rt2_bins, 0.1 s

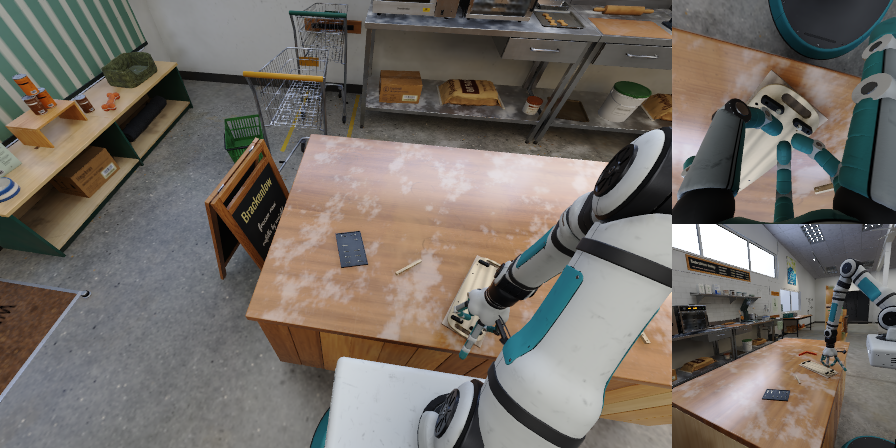R 385 -151 58, 1 1 -100, 66 75 2, 17, tips 0 -16 133, 113 -36 129, 10 14 133, -10 13 133, -113 -36 129. Base. Camera 17 197 900, 61 9 -78, 15 -99 0

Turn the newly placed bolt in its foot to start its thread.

0 129 128 128 127 128 164 227 128 128 128 128 128 128 128 128 128 128 128 128 128 128 128 128 128 128
